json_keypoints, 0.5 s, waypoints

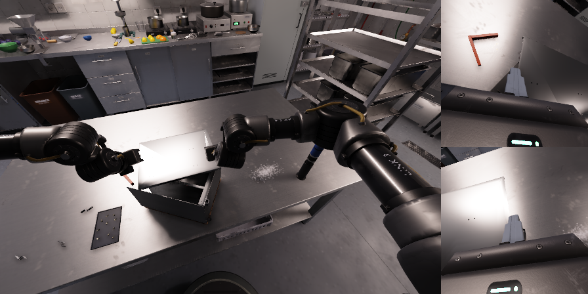R 595 14 983, 73 21 -65, 28 -96 1, 0. L 540 324 982, 68 4 -73, 30 -93 22, 0. Base. Camera 131 0 1486, 68 0 -73, -1 -100 0
{"right": {"points": [507.3, -10.6, 1060.7, 592.7, 24.1, 983.2, 598.3, 4.9, 983.3]}, "left": {"points": [457.9, 318.4, 1069.5, 542.5, 314.3, 983.9, 536.6, 332.8, 979.5]}, "base": [0.0, 0.0, 0.000]}

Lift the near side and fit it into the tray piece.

{"right": {"points": [503.6, -4.5, 1062.3, 588.3, 32.3, 985.1, 594.1, 13.2, 985.0]}, "left": {"points": [456.7, 318.0, 1071.1, 541.9, 310.9, 986.3, 536.3, 329.5, 981.5]}}
